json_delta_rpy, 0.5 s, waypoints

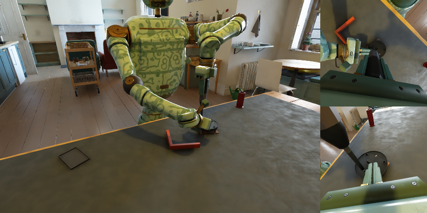R 499 40 814, -33 80 -50, 93 38 0, 2. L 467 34 970, -1 0 -100, -39 92 0, 32. Base. Camera 1074 -507 1252, -81 42 -41, 46 89 -1

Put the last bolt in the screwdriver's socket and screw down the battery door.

{"right": {"position": {"x": 0.4, "y": 0.1, "z": -1.5}, "grip": 0.06}, "left": {"position": {"x": -0.2, "y": 0.4, "z": -1.4}, "grip": 0.00}}
